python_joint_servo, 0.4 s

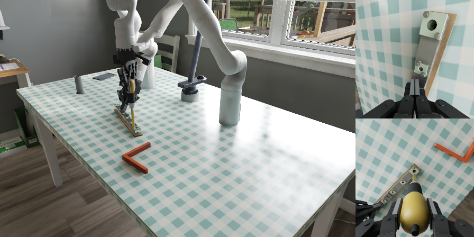R joints 36 48 -33 54 24 82 60, 456 131 988, 1 2 -100, 85 53 1, 36. L joints 84 44 29 113 28 15 -1, 396 -48 815, 50 0 -87, -87 0 -50, 0. Camera 981 1032 1339, -59 -68 -44, -76 65 -1
right.servo_j([0.622, 0.836, -0.583, 0.951, 0.420, 1.438, 1.041])
right.gripper.move(0.036)
left.servo_j([1.466, 0.763, 0.510, 1.970, 0.483, 0.265, -0.011])
left.gripper.move(0.000)

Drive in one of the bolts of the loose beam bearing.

right.servo_j([0.619, 0.844, -0.583, 0.960, 0.419, 1.428, 1.041])
right.gripper.move(0.026)
left.servo_j([1.464, 0.789, 0.512, 1.969, 0.482, 0.242, -0.017])
